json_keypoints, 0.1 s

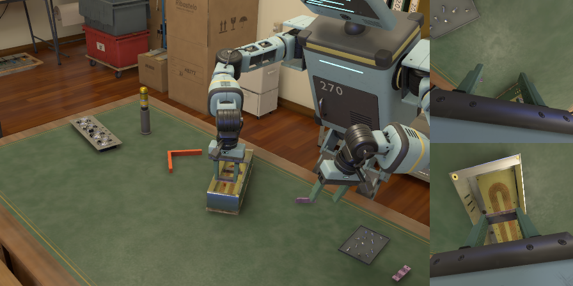R 601 -107 81, -1 0 -100, 54 -84 0, 52. L 567 241 164, 6 -32 -94, 86 -46 21, 66. Base. Camera 1550 775 918, -62 -62 -48, -71 70 2
{"right": {"points": [601.8, -106.4, 200.9, 581.5, -76.2, 81.0, 620.6, -136.8, 80.9]}, "left": {"points": [559.8, 279.4, 277.2, 604.4, 220.7, 173.1, 530.1, 260.6, 154.7]}, "base": [0.0, 0.0, 0.000]}

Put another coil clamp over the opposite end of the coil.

{"right": {"points": [601.7, -106.3, 176.4, 582.1, -77.0, 56.4, 620.1, -135.8, 56.3]}, "left": {"points": [560.2, 279.6, 277.1, 604.5, 220.9, 172.9, 530.3, 260.9, 154.5]}, "base": [0.0, -0.1, 0.000]}
